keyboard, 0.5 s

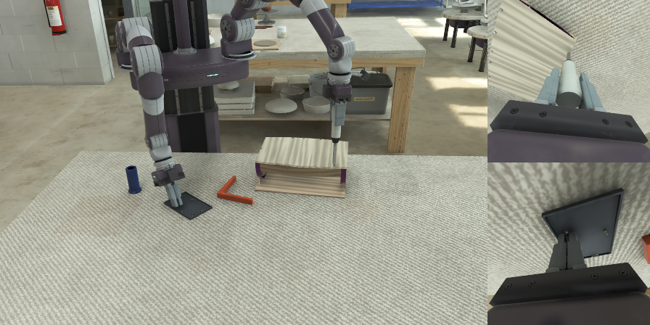R -263 821 1295, 24 92 -31, 79 0 61, 6. L 270 558 1333, 0 100 0, 15 0 -99, 34. Base. Camera 841, -2 46 89, 100 4 0

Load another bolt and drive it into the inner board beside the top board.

R> z2 L> d1 f1 s2 x10
